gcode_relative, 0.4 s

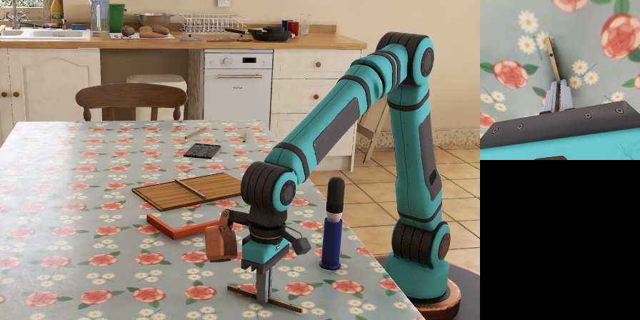R 813 105 774, -1 0 -100, 95 30 -1, 5. Base. Camera 1615 878 1395, -65 -70 -30, -74 68 3

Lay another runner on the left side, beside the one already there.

G91 G1 X-4.8 Y-13.1 Z32.6 A0.3 B-0.4 C-0.5 S6.0
